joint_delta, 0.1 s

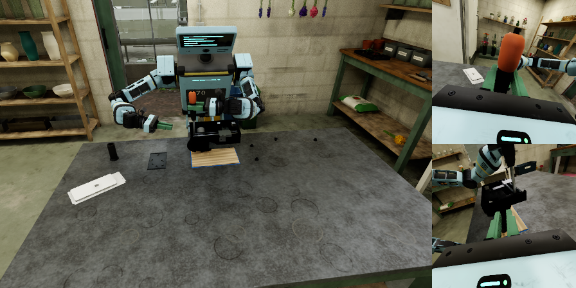R joints 76 63 -49 98 -31 54 -80, 527 -221 962, 17 97 -16, 99 -17 0, 12. L joints 97 5 -41 65 -59 64 -61, 587 -107 1100, -16 -99 0, -99 16 -1, 29. Torso joints 365. Base. Camera 1697 -108 1593, -84 9 -54, 11 99 0

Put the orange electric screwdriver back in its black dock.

R500499500499500500500500 L502500499497498502502471 B500500500
